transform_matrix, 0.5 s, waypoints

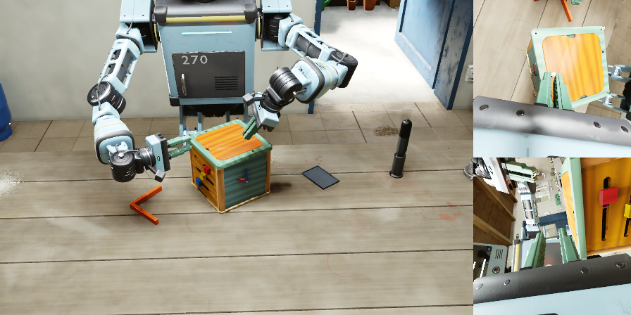R 512 -62 242, -52 85 1, -1 1 -100, 24. L 518 124 273, -13 -51 -85, -96 -14 24, 6. Base. Camera 1756 80 1049, -82 1 -57, 2 100 -2
right matrix: 0.851 -0.007 -0.525 0.512 0.525 0.008 0.851 -0.062 -0.002 -1.000 0.010 0.242; gripper: 0.024
left matrix: 0.241 -0.961 -0.134 0.518 -0.850 -0.143 -0.507 0.124 0.468 0.236 -0.852 0.273; gripper: 0.006
base: 0.000 0.000 0.000

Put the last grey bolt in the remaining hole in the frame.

left matrix: 0.041 -0.999 0.001 0.558 -0.678 -0.028 -0.735 0.052 0.734 0.030 -0.678 0.244; gripper: 0.000
